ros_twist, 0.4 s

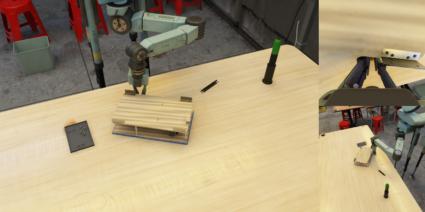R 579 -29 777, 0 0 -100, -42 -91 0, 11. Base. Camera 1618 -280 1713, -70 23 -68, 34 94 -3

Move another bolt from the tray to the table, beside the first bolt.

twist: {linear: {x: -0.001, y: -0.002, z: 0.011}, angular: {x: 0.00, y: 0.00, z: 0.00}}
gripper: {position: 0.011}
cmd_vel: {linear: {x: 0.000, y: 0.000}, angular: {z: 0.000}}
